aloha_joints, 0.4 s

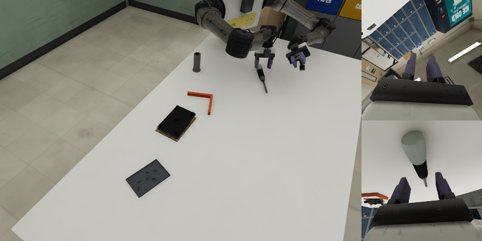R joints 96 16 -106 132 73 -95 -32, 356 -47 68, 32 -20 -93, 52 85 0, 58. L joints 68 31 -78 117 -8 -36 36, 540 -46 204, 67 -74 3, 54 52 66, 27. Torso joints 185. Base. Camera 1080 -1011 865, -57 35 -74, 52 86 0
[1.181, 0.535, -1.367, 2.042, -0.139, -0.626, 0.627, 0.28, 1.670, 0.288, -1.845, 2.299, 1.271, -1.650, -0.563, 0.62, 0.185, 0.000, 0.000, 0.000]

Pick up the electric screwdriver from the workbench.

[1.181, 0.535, -1.367, 2.042, -0.139, -0.626, 0.627, 0.28, 1.657, 0.291, -1.860, 2.290, 1.246, -1.641, -0.576, 0.65, 0.185, 0.000, 0.000, 0.000]
